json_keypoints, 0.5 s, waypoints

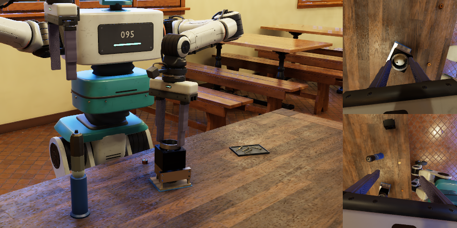R 362 -300 1090, 0 0 -100, -100 8 0, 128. L 474 -44 890, 2 -6 -100, -92 -39 0, 57. Base. Camera 1440 -697 1311, -79 54 -29, 56 83 2
{"right": {"points": [362.8, -300.8, 1210.0, 436.1, -306.3, 1089.7, 288.6, -294.2, 1090.3]}, "left": {"points": [471.2, -36.8, 1009.4, 438.4, -59.0, 889.7, 509.5, -28.5, 889.6]}, "base": [0.0, 0.0, 0.000]}

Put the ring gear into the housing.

{"right": {"points": [362.5, -301.0, 1210.0, 435.9, -306.4, 1089.7, 288.4, -294.4, 1090.2]}, "left": {"points": [471.4, -36.2, 1005.7, 443.3, -56.4, 886.0, 505.2, -29.9, 885.9]}}
